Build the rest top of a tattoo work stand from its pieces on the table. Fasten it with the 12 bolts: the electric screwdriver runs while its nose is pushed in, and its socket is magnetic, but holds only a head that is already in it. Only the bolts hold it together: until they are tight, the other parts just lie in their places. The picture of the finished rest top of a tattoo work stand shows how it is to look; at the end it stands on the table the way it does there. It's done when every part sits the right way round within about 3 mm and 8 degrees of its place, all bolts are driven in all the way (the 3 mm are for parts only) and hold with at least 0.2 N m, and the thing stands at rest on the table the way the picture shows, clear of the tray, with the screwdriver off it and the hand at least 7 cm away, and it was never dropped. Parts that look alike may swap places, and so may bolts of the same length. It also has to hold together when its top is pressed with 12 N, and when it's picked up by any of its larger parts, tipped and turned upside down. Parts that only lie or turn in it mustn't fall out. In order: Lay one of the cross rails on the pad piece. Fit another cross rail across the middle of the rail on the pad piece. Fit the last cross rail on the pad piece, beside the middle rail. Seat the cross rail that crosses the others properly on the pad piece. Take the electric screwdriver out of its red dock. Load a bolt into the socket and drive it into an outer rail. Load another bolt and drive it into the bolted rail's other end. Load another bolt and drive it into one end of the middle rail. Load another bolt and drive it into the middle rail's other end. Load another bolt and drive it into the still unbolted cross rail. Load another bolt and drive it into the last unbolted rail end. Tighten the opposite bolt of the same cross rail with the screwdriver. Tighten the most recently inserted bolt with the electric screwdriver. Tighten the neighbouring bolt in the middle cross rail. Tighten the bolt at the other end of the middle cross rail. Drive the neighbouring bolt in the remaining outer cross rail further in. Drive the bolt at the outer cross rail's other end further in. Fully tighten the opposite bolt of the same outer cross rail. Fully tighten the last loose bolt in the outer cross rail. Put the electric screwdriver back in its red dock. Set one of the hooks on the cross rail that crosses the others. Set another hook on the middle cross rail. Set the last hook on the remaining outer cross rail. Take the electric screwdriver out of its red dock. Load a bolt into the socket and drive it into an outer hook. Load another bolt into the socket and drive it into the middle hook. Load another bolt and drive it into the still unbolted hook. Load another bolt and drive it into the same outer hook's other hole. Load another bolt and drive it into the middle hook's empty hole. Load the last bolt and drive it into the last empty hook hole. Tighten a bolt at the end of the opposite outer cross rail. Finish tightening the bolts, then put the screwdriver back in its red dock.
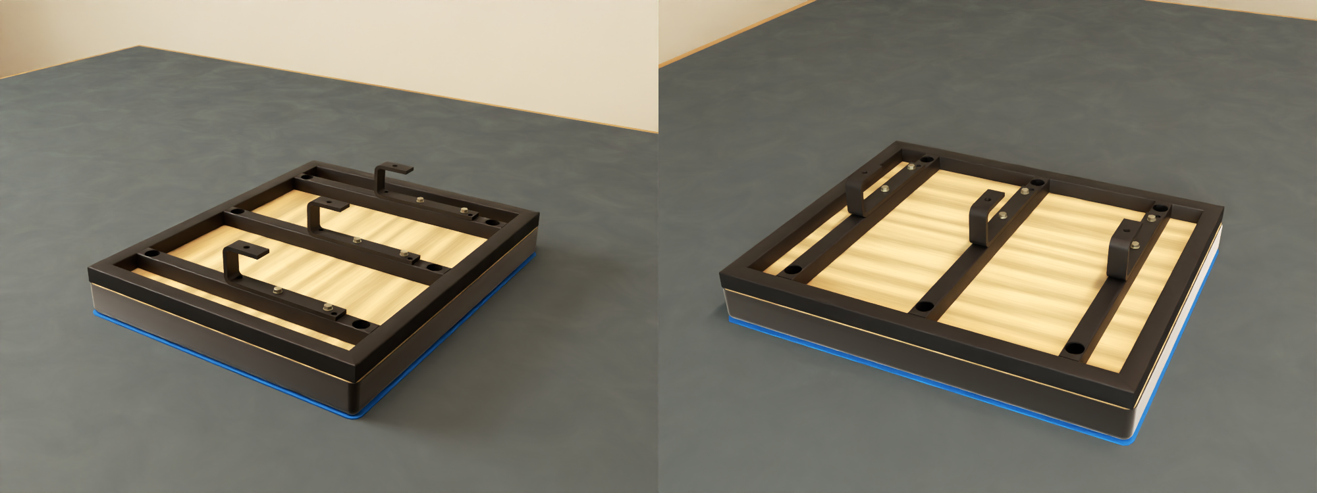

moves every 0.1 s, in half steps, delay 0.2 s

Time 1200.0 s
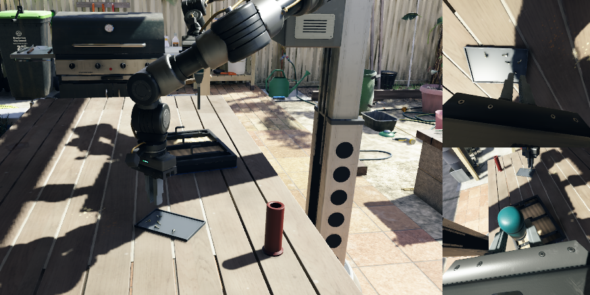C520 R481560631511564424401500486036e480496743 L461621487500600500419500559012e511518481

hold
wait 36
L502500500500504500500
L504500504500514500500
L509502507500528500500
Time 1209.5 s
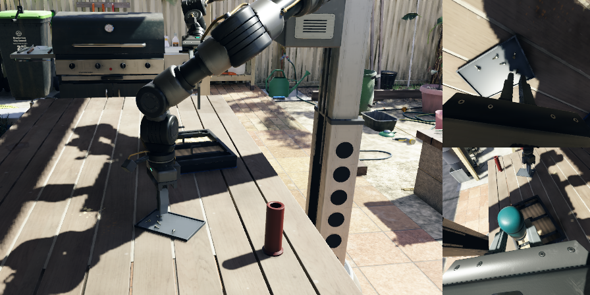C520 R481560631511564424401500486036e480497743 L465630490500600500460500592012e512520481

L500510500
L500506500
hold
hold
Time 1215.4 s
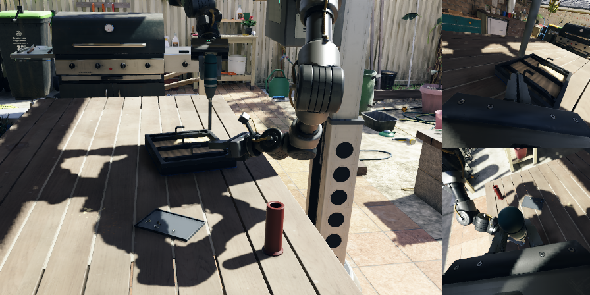C520 R494556551505564423400500493036e463499659 L493607555417521551552500585002e554546479

R506514497
R502508500
hold
R500498502
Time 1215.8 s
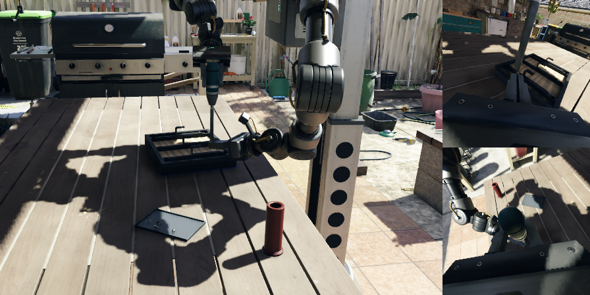C520 R495560550505565424400500493036e464501658 L493607555417520551552500585002e554546479

hold
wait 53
R500498502
R497502506
R493506513
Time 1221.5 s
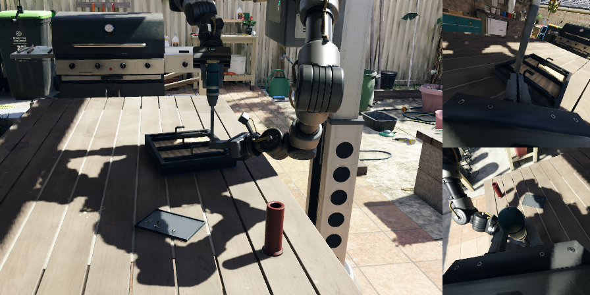C520 R495561550505565424400500493036e464501658 L493607555417521551552500585002e554546479

R491508515
R493506513
R497506508 L500498502
R498508504
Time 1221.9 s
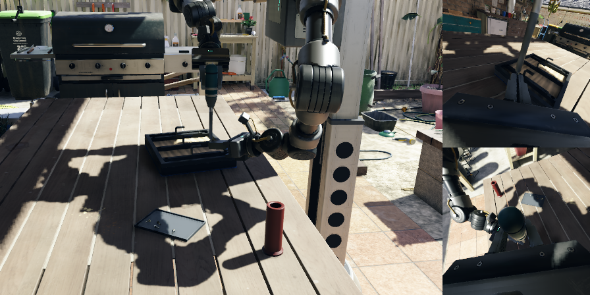C520 R494562552505565424400500493036e464502660 L493607555417521551552500585002e554546479

R500508500498500500500
R500508500
R500508502 L500496500500500504500
R500508502 L500496502503500506500
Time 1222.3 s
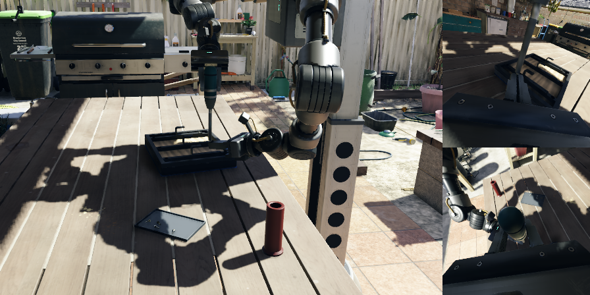C520 R494564552506564423400500493036e464504661 L494607555417521551552500585002e554546479

R500508502 L500496502505500510500
R500508502 L500494502507500511500
R500510500 L498494502509500513500
R502512500500500500500 L498494502510500515500
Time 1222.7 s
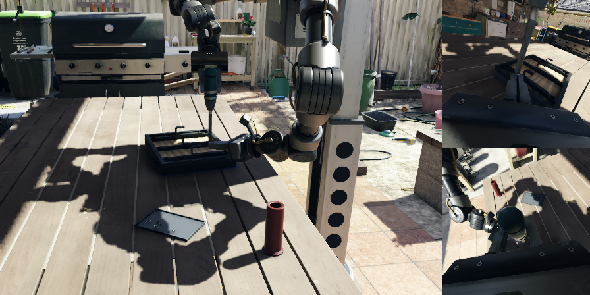C520 R493565552505564423400500493036e464505661 L494607555416516552552500585002e555548480

L498496502510500515500
L498494502507498513500
L500494502507498513500
R500506502
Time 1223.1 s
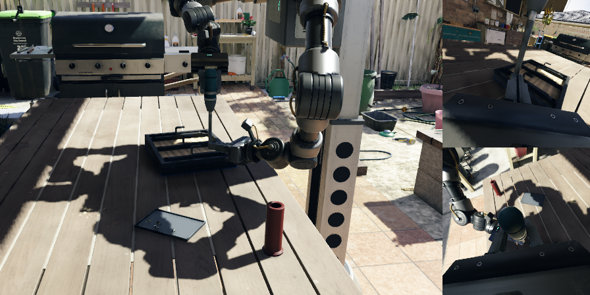C520 R493565552506564423400500493036e464506661 L493607555415507552553500585002e556552483

R502504502 L500494500503500506500
R502500502
R502500502
R500500502
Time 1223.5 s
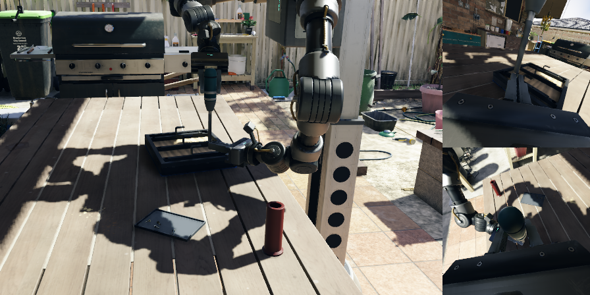C520 R493565552505564423400500493036e464505661 L493607555415503552552500585002e556554485

hold
hold
hold
hold
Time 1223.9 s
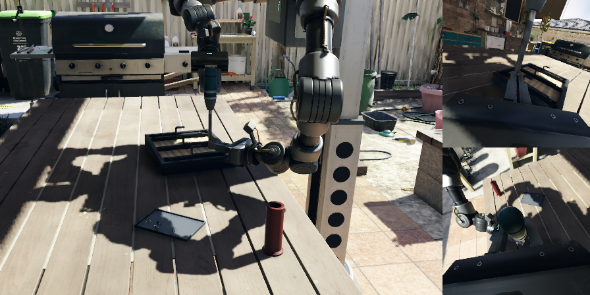C520 R493564552506564423400500493036e464505661 L493606555415502552552500585002e556554485

hold
hold
R502500502
R502496502
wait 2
